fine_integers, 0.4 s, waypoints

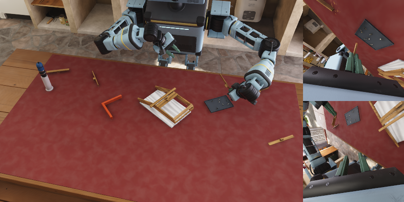R 368 40 314, -32 55 -77, 39 -67 -64, 30. L 415 370 137, -68 -32 -67, 65 -69 -33, 2. Base. Camera 1556 206 1241, -65 -17 -74, -22 98 -3
36848,3957,31381,-23798,-6377,2273,2968,41509,36975,13734,-25752,-12431,12824,238,0,0,0

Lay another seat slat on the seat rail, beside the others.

36746,4178,31199,-23785,-6411,2288,2968,40537,28504,16616,-28266,-7123,17084,0,3,1,0
